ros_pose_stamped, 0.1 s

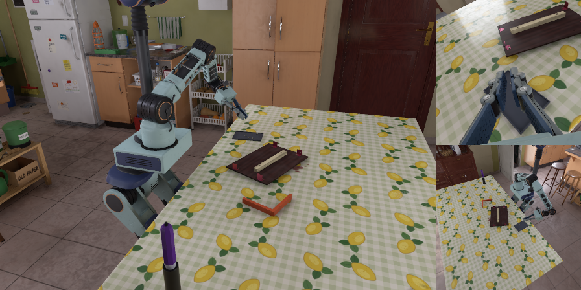R 249 476 114, 76 -42 -50, -48 -87 0, 10. Base. Camera 677 -1083 726, -31 85 -43, 94 33 -3
pose: {position: {x: 0.2491, y: 0.4755, z: 0.1137}, orientation: {x: 0.838, y: -0.216, z: 0.485, w: 0.127}}
gripper: {position: 0.0101}
base: {forward: 0.0000, left: 0.0000, turn_left: 0.000}

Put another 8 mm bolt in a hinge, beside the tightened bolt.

pose: {position: {x: 0.2500, y: 0.4751, z: 0.1077}, orientation: {x: 0.840, y: -0.213, z: 0.483, w: 0.123}}
base: {forward: 0.0001, left: 0.0001, turn_left: 0.000}
